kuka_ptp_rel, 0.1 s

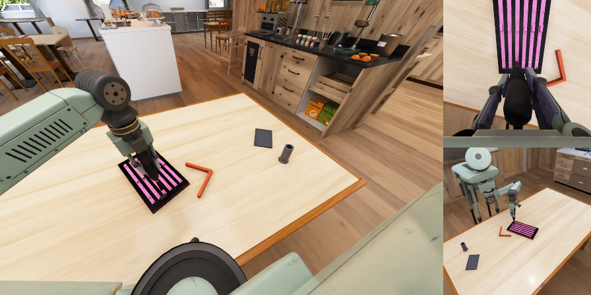R joints -72 105 67 122 65 99 -76, 593 46 177, 1 0 -100, 36 -93 0, 31. Torso joints 578. Base. Head -26 45. Camera 229 -36 550, 63 -31 -71, -44 -90 0

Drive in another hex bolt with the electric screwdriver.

GRIP(0.5)
